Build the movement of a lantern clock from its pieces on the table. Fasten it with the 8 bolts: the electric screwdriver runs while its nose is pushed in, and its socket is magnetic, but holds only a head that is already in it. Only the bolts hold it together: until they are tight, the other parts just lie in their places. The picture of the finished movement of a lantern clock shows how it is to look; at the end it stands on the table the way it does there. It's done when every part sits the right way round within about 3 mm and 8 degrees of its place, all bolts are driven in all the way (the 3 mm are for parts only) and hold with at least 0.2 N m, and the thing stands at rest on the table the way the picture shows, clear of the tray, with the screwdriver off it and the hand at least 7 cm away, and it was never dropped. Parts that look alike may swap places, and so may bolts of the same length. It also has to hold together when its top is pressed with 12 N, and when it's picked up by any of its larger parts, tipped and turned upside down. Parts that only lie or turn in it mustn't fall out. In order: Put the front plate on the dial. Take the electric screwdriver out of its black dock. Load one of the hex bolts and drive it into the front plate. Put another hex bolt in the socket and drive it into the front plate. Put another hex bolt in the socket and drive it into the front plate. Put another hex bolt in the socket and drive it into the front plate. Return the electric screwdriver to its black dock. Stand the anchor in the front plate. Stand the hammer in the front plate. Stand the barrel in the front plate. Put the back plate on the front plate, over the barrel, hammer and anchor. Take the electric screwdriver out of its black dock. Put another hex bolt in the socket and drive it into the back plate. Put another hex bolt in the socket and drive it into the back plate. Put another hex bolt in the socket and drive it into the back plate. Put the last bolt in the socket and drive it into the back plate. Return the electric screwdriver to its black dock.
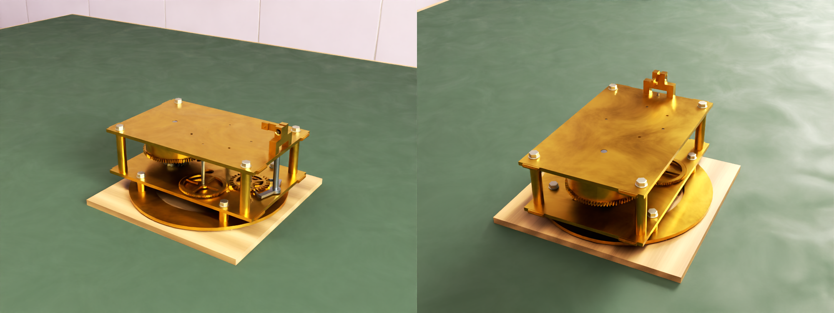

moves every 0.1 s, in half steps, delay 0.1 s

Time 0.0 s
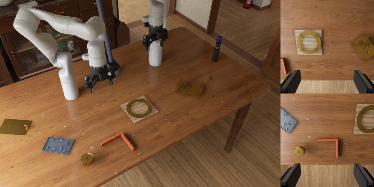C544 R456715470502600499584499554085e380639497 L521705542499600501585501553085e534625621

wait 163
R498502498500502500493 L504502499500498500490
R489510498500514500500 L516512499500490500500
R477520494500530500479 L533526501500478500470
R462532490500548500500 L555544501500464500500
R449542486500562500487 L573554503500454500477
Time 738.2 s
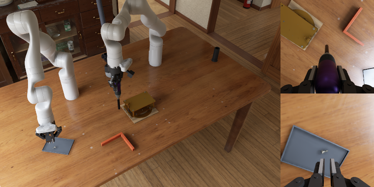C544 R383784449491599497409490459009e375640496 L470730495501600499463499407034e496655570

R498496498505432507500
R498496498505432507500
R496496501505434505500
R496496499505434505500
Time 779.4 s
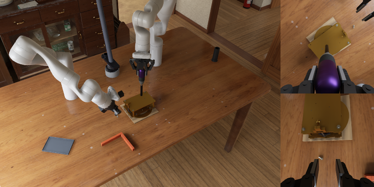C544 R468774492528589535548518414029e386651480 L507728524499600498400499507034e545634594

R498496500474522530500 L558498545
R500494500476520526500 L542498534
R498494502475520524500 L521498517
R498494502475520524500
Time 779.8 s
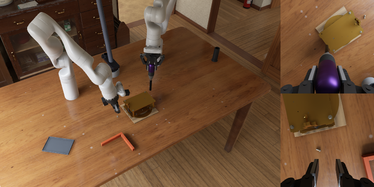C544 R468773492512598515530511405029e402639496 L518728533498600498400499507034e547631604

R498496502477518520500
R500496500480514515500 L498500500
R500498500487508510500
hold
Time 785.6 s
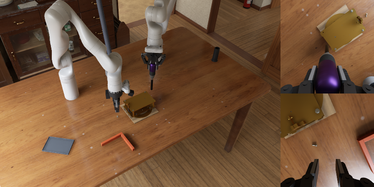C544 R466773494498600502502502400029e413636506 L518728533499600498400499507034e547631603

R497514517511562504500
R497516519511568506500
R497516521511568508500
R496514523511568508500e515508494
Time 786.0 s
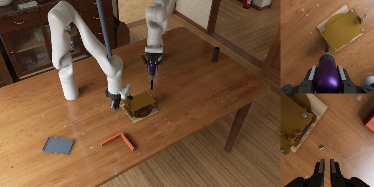C544 R466776499497599511456508411009e417637506 L518728533499600498400499507034e547631603

R495514521512568510500
R497514519510568513500
R497516519510568515500
R499516520510568515500
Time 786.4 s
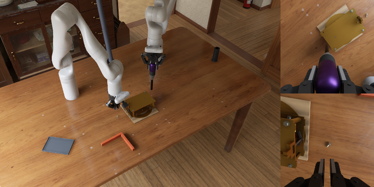C544 R465779504496598520417508444009e420639506 L518728533499600498400499507034e547631603

R497520519509564517500
R497524519509558517500
R498532511506542513500
R497538505
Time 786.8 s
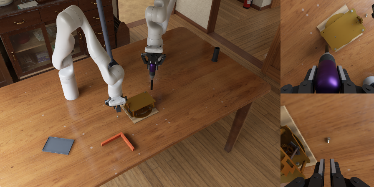C544 R465784508495596528401500483009e426642504 L518728533499600498400499507034e547631603

R498530500
hold
R502500498500500498500
hold
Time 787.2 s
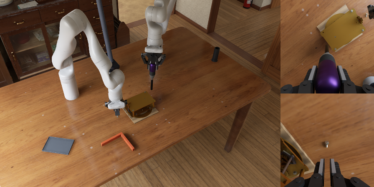C544 R465788508495596528401500484009e428644502 L518728533499600498400499507034e547631603

R500500500
hold
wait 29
R500506500
R500518500
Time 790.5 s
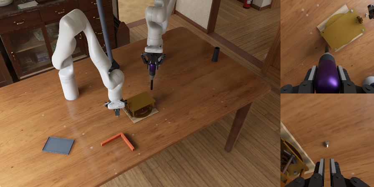C544 R465788508495596528401500484009e428644502 L518728533499600498400499507034e547631603

R500532500
R500540502
R500538502
R500530502
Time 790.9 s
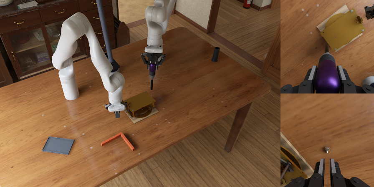C544 R465794508495596529401500484009e432648498 L518728533499600498400499507034e547631603

R500520498
R500512500
hold
R502504498
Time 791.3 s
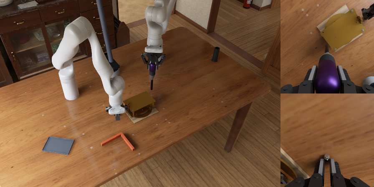C544 R465798508495596529401500484009e434650497 L518728533499600498400499507034e547631603

hold
hold
R502504498500500500491
hold
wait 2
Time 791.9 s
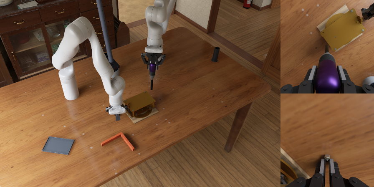C544 R465798508495596529401499484003e434650497 L518728533499600498400499507034e547631603

hold
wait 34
R500498500
R498480498
R498454498
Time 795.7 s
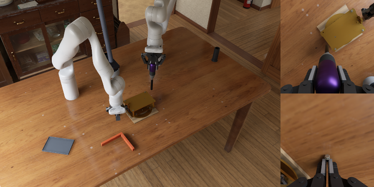C544 R465798508495596529401499484002e433649497 L518728533499600498400499507034e547631603

R500426498
R500408502
R500396502
R500394502
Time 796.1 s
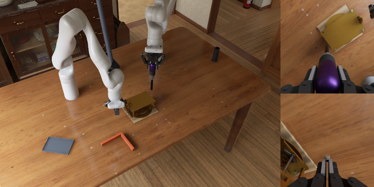C544 R465781508495596528401500484002e423639508 L518728533499600498400499507034e547631603

R500394500
R500394500
R502392500
R502392498
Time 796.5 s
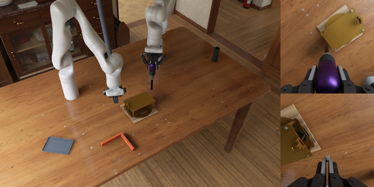C544 R465759508496596528401500484002e414631519 L518728533499600498400499507034e547631603

R500392498502498500500
R500400498505496493500e460486518
R499422494511490482500
R498446488518484475500
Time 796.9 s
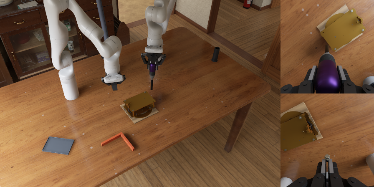C544 R465737508499596529402504482002e405628525 L518728533499600498400499507034e547631603

R500460486521482468500
R500468486519482467500
R499482484517482467500
R499494484515482467500
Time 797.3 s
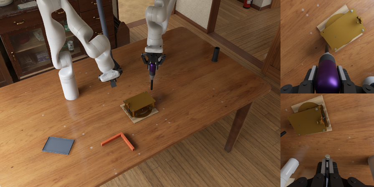C544 R465729505514590542408528471002e400628521 L518728533499600498400499507034e547631603

R497498484515482465500
R498496486512480464500
R497498484508478464500
R497498484506478463500
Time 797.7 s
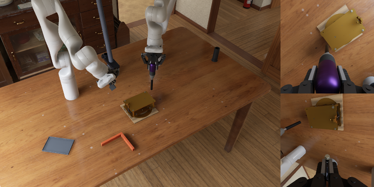C544 R464728502529580553424552462002e396630514 L518728533499600498400499507034e547631603

R497498484504478463500
R498500486502476461500
R497500484498476462500e470520454
R497500484496476460500
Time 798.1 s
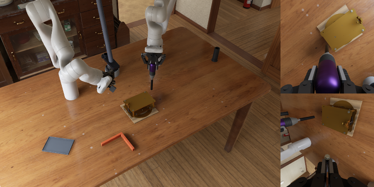C544 R464728499539570560448571452002e391634505 L518728533499600498400499507034e547631603

R497498484494474460500
R496498485489474459500
R495498483487474457500
R496498485485474458500
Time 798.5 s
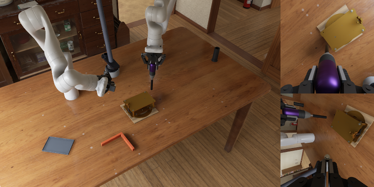C544 R463727495547561564481578440002e385638497 L518728533499600498400499507034e547631603

R497500484483472458500
R497500484481472458500 L497496496
R497500484479472459500 L486496488
R497498484475472459500 L470496474
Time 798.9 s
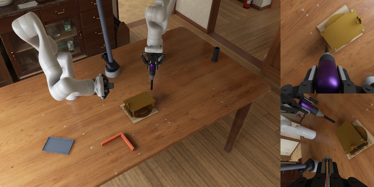C544 R463728491551554567517569430002e380644489 L518728532499600498400499507034e547631602

R498498486473472460500 L449498461e493522444
R496502485471472458500 L433498450
R496504485471470458500 L422500444
R496508486471470460500 L420500440
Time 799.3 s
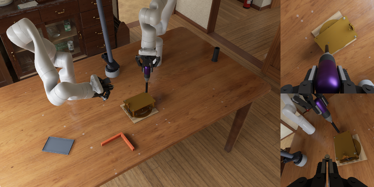C544 R463728488554552567551544426002e374648485 L507728523499600498400499507034e543636589

R496514486471472460500 L421498438
R496528485472474462500 L420498440
R498562486474476466500 L419498438
R499592492479482473500 L421502436
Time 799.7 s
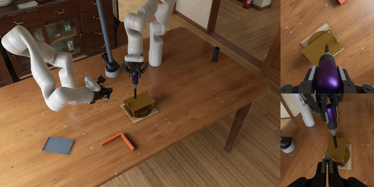C544 R463732484554550567573510433002e370656477 L490727511499600499400499507034e532646573

R498608498490490485500 L425500437
R498608502 L430500444
R500610502498500500500 L445498458
R500610500 L465500473
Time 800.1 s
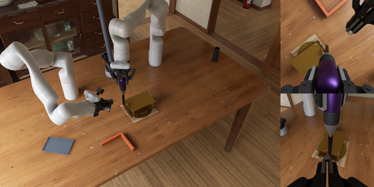C544 R463755484555549568578499438002e368670466 L475728498499600499400499507034e518658561

R500608500 L484500486
R505600507 L495498495
R518584522
R528562536
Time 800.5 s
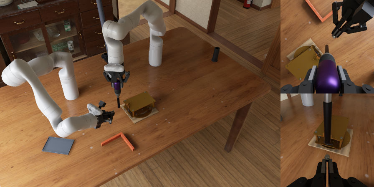C544 R464777485555549568578499438002e370684457 L471728496499600498400499507034e515659560

R531532540
R525508532
R515496516
hold
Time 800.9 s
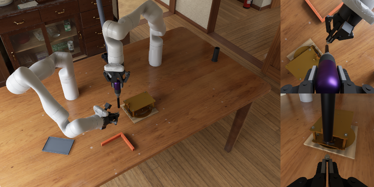C544 R469783492555550568578499438002e373686456 L471728496499600498400499507034e515659560

hold
R500500500
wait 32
L500500500
L500512500
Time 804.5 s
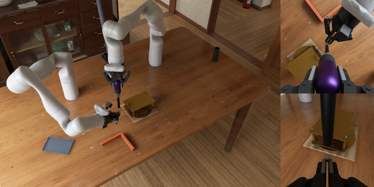C544 R470783492555550567578499438002e373686456 L471728496499600498400499507034e515659560

L500526500
L500534500
L500528500
L500516500
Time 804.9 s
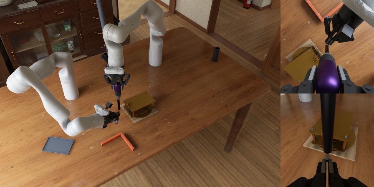C544 R470783492555550567578499438002e373686456 L471734496499600498400499507034e517659559

L500508500
L500504500
L500502500500496500500e505504495
L500502500500486500500
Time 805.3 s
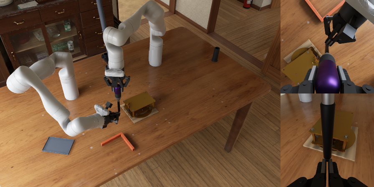C544 R470783492555550567578499437002e373685456 L471736496499600498400499507034e517660559

R500498500 L500502502500474500500
L500502502500456500500e482486515
L498502502500440500500e465480524
L496502501500432498500e454480528
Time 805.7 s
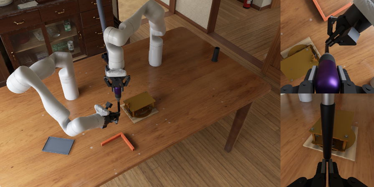C544 R470783493555550567578499437002e373685456 L471736496499600498402498482034e515657562

L496502503500430498500e450482528
L498502500500428498500e445490525
L498502500500428498500e448492527
L498502500500430498500e443500521
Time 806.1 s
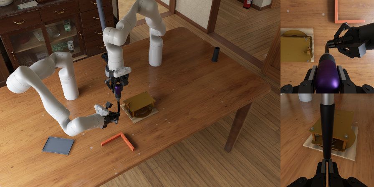C544 R470783492555550567578498437002e373685456 L470736496500600498424499435034e505655567

L496502501500432498500e443502521
L498502500500440500500e450504518
L498498500500466500500
L500498500500488500500
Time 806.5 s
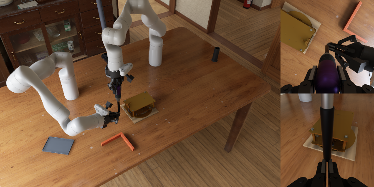C544 R470783493555550567578498438002e373685456 L470736495501600498461499408034e495655571

hold
hold
hold
hold
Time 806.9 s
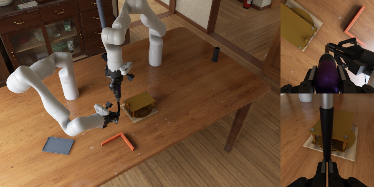C544 R470783492555550567578499438002e373685456 L469736495501600498463499407034e495655571

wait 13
R500502500500500500509
hold
R500502500500500500514
R500500500500500500504
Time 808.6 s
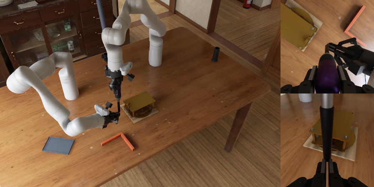C544 R470783492555550567578499438021e373686456 L469736495501600498463499407034e495655571

hold
hold
hold
hold
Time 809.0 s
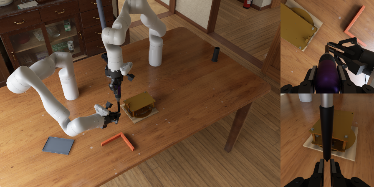C544 R470783492555550567578499438010e373686456 L469736495501600498463499407034e495655571

hold
L500494500
L500488500
L500480500
L500474500
L500472500
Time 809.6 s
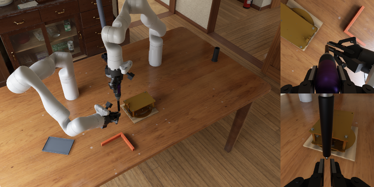C544 R470783492555550567578499438010e373686456 L469733496501600498463499407034e496655571

L500474500
L500482500
L500490500
hold
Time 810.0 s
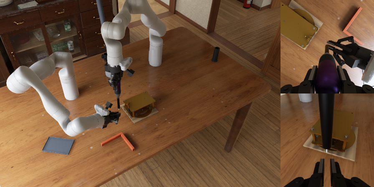C544 R470783492555550567578499438010e373686456 L469729496501600498463499407034e496655570

hold
hold
L500498500
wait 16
R495496495 L507496503
R487488484 L518490509
R482470475498500500500 L540488520
